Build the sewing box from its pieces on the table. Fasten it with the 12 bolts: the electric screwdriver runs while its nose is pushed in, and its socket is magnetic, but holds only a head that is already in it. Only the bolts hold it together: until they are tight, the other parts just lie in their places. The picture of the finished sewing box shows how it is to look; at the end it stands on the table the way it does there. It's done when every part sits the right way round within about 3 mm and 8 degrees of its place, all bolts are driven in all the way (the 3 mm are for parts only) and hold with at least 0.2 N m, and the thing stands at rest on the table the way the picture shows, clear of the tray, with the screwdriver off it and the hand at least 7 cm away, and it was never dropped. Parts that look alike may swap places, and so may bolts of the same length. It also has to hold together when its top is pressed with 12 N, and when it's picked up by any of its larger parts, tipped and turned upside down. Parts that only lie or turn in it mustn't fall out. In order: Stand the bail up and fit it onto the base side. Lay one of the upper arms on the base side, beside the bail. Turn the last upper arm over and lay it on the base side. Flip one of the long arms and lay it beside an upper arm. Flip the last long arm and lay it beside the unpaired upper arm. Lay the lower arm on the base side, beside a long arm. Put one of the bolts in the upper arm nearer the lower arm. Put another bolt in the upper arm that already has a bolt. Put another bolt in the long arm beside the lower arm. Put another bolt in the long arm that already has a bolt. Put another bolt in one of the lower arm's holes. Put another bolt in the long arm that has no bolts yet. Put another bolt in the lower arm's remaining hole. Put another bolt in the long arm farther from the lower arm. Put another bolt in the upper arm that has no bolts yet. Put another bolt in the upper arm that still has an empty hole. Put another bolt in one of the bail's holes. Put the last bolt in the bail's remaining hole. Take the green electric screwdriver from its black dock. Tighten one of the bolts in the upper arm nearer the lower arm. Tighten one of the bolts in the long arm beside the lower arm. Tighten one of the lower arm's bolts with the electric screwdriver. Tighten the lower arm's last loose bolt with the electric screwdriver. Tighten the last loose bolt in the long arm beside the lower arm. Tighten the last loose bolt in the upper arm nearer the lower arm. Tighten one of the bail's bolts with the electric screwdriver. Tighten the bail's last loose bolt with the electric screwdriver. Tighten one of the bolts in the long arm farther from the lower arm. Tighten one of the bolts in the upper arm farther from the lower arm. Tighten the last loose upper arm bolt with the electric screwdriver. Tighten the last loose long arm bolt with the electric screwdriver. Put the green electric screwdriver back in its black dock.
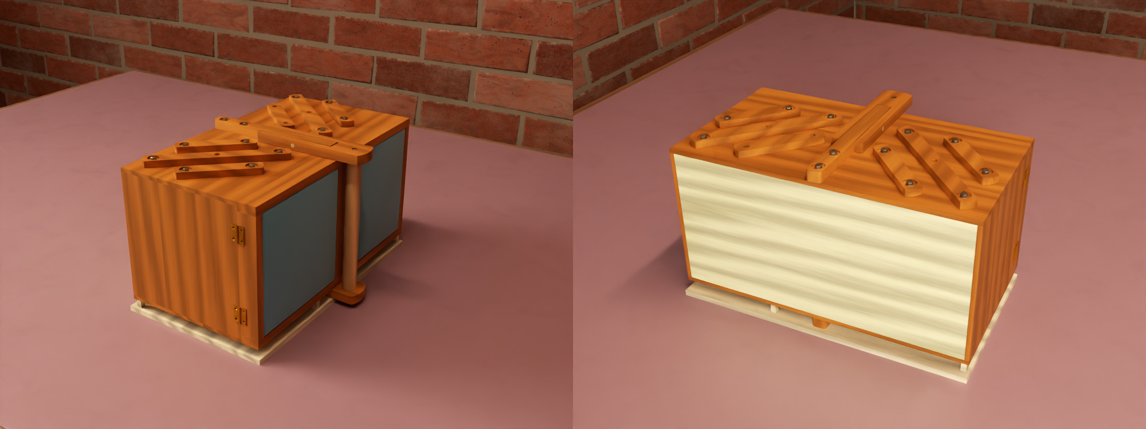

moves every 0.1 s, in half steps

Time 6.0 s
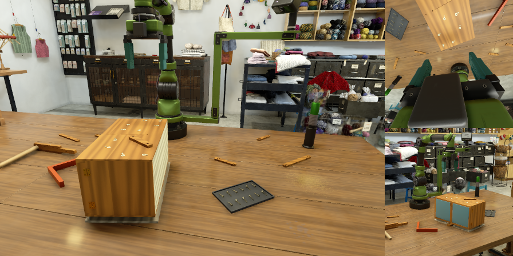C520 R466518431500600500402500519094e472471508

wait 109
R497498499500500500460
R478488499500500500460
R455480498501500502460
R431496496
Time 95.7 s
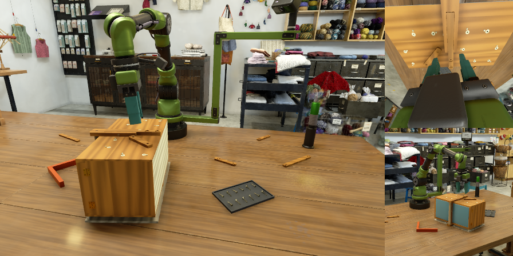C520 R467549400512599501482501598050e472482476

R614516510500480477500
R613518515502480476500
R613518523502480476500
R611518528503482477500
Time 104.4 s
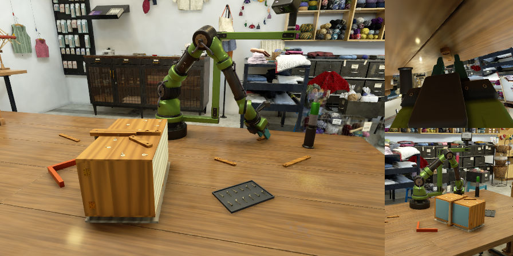C520 R586599506556570544438500579027e512494477

hold
R500500500500500500473
hold
hold
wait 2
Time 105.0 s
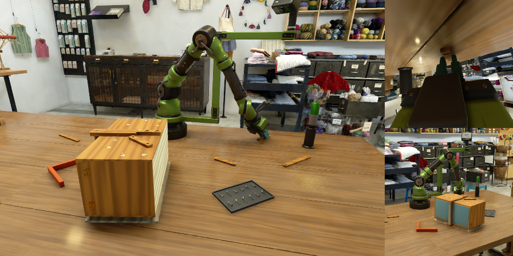C520 R586599506556570544438500579015e512494477

hold
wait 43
R501496497
R501472490496498498500
R503444477492494493500
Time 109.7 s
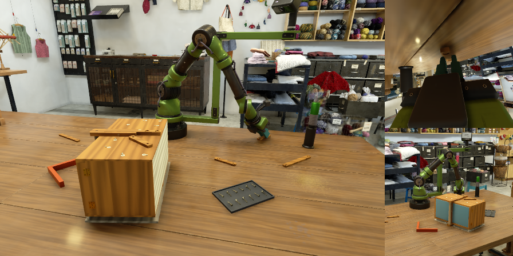C520 R586597505556570543438501578015e511492478

R504430456487488489500
R503426438482482485500
R497430423478478485500
R492438414473476486500
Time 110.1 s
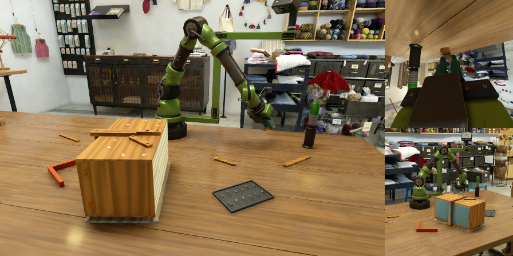C520 R587583495558570541431515571015e503484484

R482448409471476489500
R475454406470478492500
R468460405469478495500
R460464407469478499500
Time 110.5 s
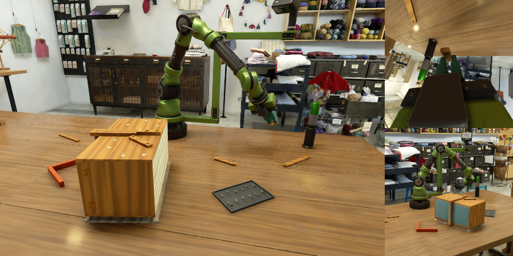C520 R581571472556575535421536550015e496481485

R453468407471480503500
R450472406471482505500
R445476409472484507500
R440478412471486510500
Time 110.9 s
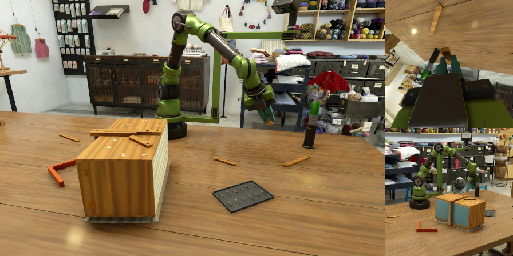C520 R570564452549583525414542530015e492480485

R435478415472486512500
R431478417474488515500
R428480419477490516500
R426480420477490516500
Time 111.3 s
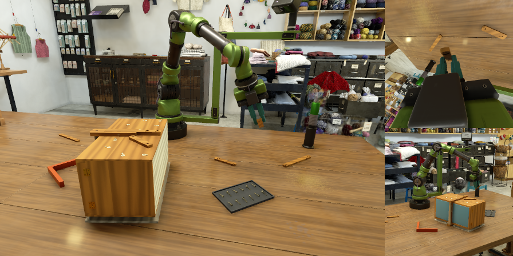C520 R558560436540591513409538516015e489479485

R423478422476492519500
R421476423477494520500
R418474427480494521500
R417474433480496521500
